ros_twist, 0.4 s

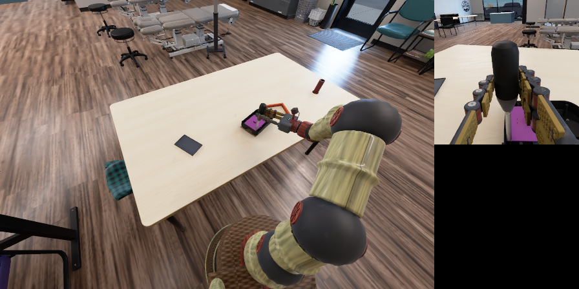R 662 -150 190, 75 64 -17, 65 -76 0, 36. Base. Camera 46 179 794, 59 -8 -81, -13 -99 0

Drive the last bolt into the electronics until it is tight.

twist: {linear: {x: 0.001, y: -0.001, z: 0.011}, angular: {x: 0.00, y: 0.00, z: 0.00}}
gripper: {position: 0.000}
cmd_vel: {linear: {x: 0.000, y: 0.000}, angular: {z: 0.000}}
